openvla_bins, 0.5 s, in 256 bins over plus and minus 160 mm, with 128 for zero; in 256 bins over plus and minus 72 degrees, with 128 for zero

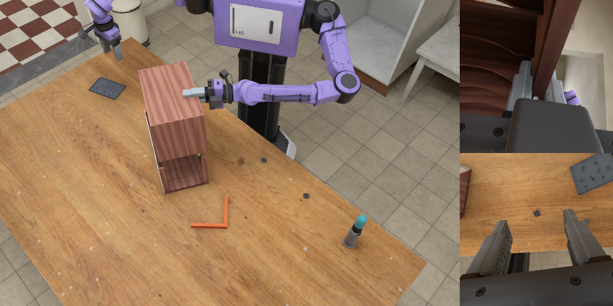R -449 -384 1559, 0 59 81, -77 -51 38, 60. L -145 -191 1361, -100 6 -4, -1 -64 -77, 15. Base. Camera 2122, 0 -59 -81

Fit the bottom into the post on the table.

128 128 128 128 128 128 164 128 134 136 128 128 127 0 128 128 128
